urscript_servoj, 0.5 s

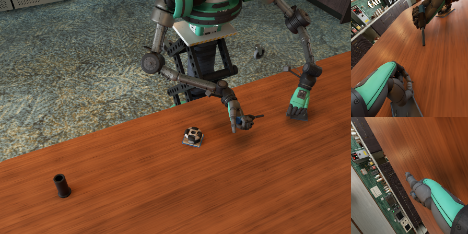R joints 19 30 -48 99 128 45 63, 578 -123 901, 87 26 42, 49 -33 -81, 0, tips 65 95 80, 22 47 79, 5 46 78, -11 43 76, -30 53 79. L joints 44 41 -54 83 76 -50 -24, 526 141 782, -8 -9 -99, -65 76 -2, 0, tips 17 -39 106, 19 -51 108, 7 -45 63, -10 -43 56, -22 -42 51. Torso joints 279. Base. Camera 1253 -804 1810, -63 32 -70, 44 90 2
servoj([0.3268, 0.5199, -0.8349, 1.7201, 2.2351, 0.7780, 1.0911]) # right
rq_move(255) # right
set_thumb([0.065, 0.095, 0.080]) # right
set_index([0.022, 0.047, 0.079]) # right
set_middle([0.005, 0.046, 0.078]) # right
set_ring([-0.011, 0.043, 0.076]) # right
set_little([-0.030, 0.053, 0.079]) # right
servoj([0.7637, 0.7235, -0.9370, 1.4515, 1.3220, -0.8711, -0.4219]) # left
rq_move(255) # left
set_thumb([0.017, -0.039, 0.106]) # left
set_index([0.019, -0.051, 0.108]) # left
set_middle([0.007, -0.045, 0.063]) # left
set_ring([-0.010, -0.043, 0.056]) # left
set_little([-0.022, -0.042, 0.051]) # left
set_torso([0.279])
set_base([0.000, 0.000, 0.0000])

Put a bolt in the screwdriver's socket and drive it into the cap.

servoj([0.3273, 0.5212, -0.8342, 1.7243, 2.2460, 0.7797, 1.0846]) # right
set_thumb([0.064, 0.096, 0.080]) # right
set_index([0.022, 0.048, 0.076]) # right
set_middle([0.005, 0.047, 0.075]) # right
set_ring([-0.012, 0.044, 0.073]) # right
servoj([0.5411, 0.7009, -0.8442, 1.6830, 0.7989, -0.7150, 0.5188]) # left
set_thumb([0.019, -0.048, 0.101]) # left
set_index([0.021, -0.043, 0.102]) # left
set_ring([-0.010, -0.043, 0.055]) # left
set_little([-0.022, -0.041, 0.052]) # left
